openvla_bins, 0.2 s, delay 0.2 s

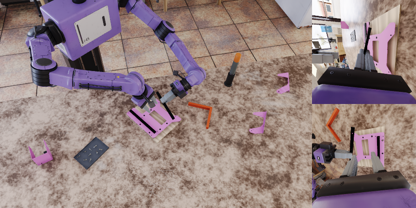R -24 8 1196, 33 44 84, -63 76 -15, 42. L 41 -17 1312, -79 59 16, 46 40 80, 6. Base. Camera 1932, 0 -57 -82

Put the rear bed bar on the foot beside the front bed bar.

138 131 140 134 133 135 114 128 128 128 128 128 128 0 128 128 128
